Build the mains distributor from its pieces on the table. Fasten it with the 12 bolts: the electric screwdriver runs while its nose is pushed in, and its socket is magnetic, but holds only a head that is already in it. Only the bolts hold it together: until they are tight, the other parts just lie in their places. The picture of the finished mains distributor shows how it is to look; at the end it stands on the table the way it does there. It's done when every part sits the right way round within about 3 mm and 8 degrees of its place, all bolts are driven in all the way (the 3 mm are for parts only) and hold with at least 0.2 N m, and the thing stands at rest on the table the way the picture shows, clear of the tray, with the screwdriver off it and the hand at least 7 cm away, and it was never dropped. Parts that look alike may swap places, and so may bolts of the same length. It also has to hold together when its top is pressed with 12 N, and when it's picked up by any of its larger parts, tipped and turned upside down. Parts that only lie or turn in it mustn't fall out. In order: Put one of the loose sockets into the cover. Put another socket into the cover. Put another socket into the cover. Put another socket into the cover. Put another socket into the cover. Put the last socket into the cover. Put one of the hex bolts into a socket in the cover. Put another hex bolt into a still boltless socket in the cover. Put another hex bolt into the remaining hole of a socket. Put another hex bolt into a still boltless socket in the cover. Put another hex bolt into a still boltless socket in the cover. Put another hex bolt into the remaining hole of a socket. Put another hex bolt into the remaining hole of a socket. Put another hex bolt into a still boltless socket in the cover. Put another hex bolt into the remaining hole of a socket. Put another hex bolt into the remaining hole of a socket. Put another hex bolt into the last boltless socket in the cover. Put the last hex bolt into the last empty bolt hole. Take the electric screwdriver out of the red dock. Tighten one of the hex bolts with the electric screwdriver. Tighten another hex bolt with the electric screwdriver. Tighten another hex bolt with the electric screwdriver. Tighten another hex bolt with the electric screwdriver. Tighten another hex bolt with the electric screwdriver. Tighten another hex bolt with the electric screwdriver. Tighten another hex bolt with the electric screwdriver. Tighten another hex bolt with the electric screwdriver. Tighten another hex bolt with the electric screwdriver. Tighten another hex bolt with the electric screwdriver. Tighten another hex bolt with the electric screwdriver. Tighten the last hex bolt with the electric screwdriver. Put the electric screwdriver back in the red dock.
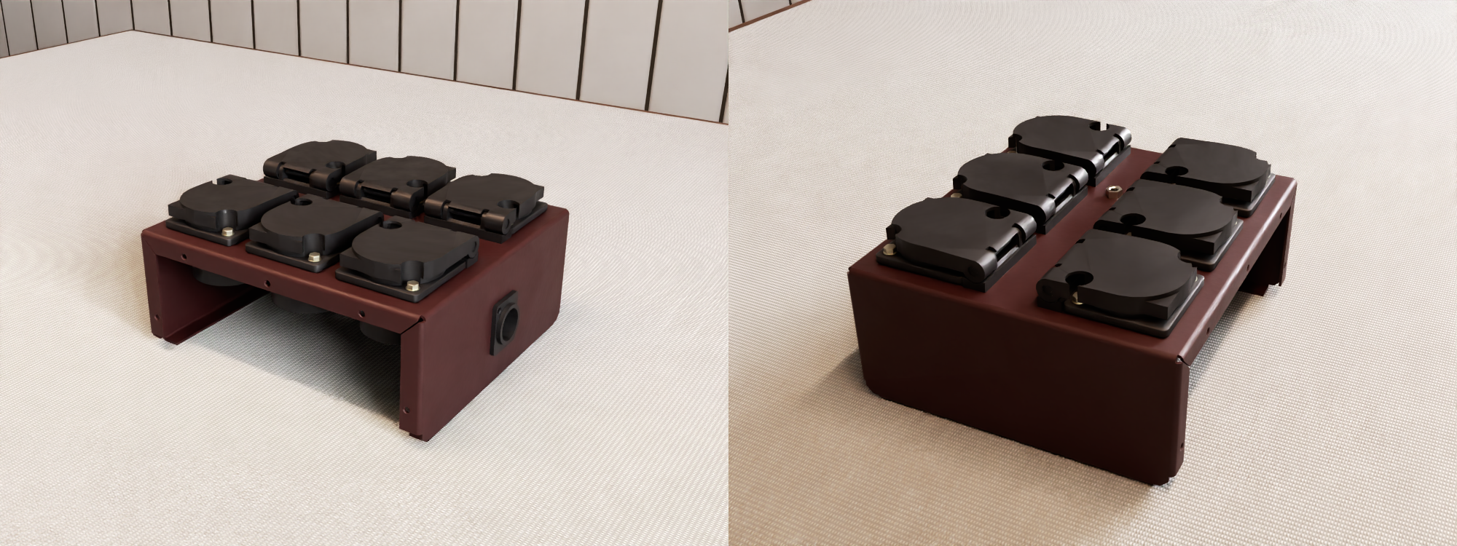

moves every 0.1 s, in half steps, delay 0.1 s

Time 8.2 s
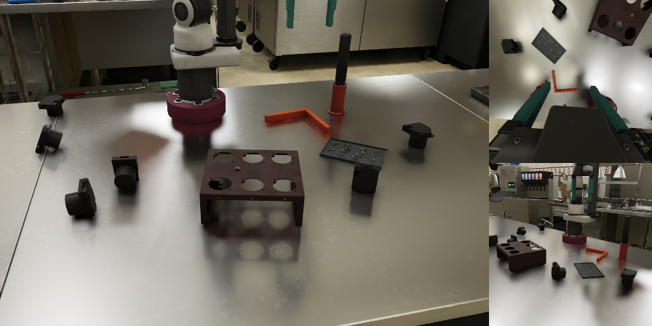C531 R534560498500600499403500478080

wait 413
R493504495502498499487
R480516483508492493500
R464530471511488488500
R449540462513484481500
R439544455512484477500
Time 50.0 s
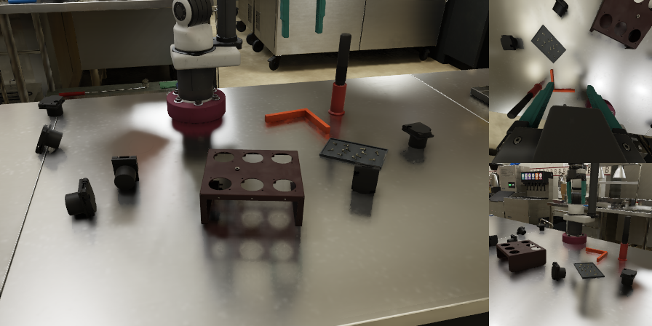C531 R527566493509599507405510470067

R434544449506486473500
R430544450500488473500
R427546452495492473500
R424546455491496474500
R421544455486500475500
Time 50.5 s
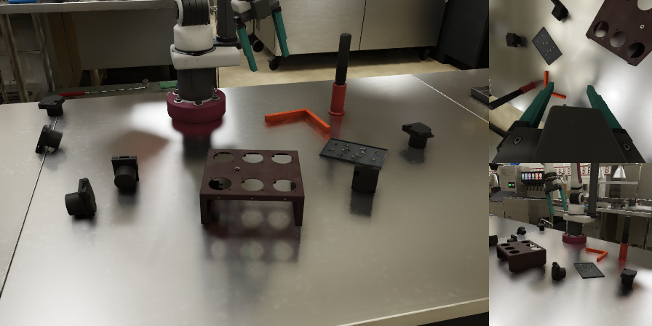C531 R508578481533594510415534461067

R421546455482504479500
R421548458477508483500
R418548460474512488500
R413546461473514494500
R410546464473516500500
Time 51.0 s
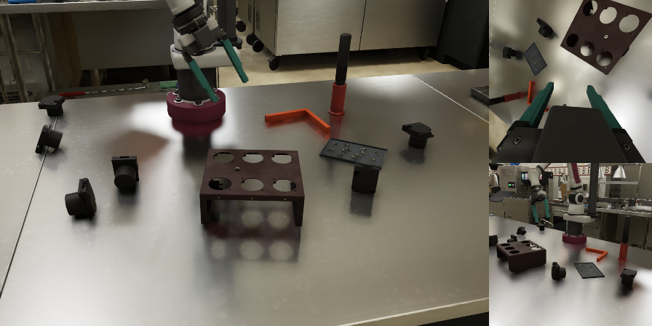C531 R487591470549587489418541459067

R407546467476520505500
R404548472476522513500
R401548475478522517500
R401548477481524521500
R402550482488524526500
